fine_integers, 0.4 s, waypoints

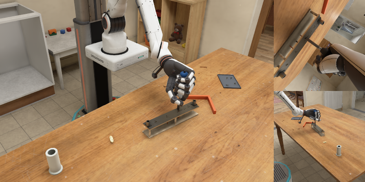R 725 -230 162, 49 -85 -19, 83 52 -21, 0, tips 49 91 145, 29 59 91, 8 55 93, -13 50 87, -30 48 83. Base. Camera 1178 -887 717, -60 58 -55, 69 72 1
72477,-23012,16183,7555,16922,-9046,0,4937,9141,14531,2912,5876,9075,762,5489,9275,-1344,4975,8660,-3009,4758,8272,0,0,0

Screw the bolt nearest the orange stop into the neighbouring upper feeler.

72227,-22875,15717,7342,16989,-9142,0,4898,9220,14487,2943,6481,8210,747,6363,8526,-1443,5872,7861,-3155,5721,6936,-3,8,-1
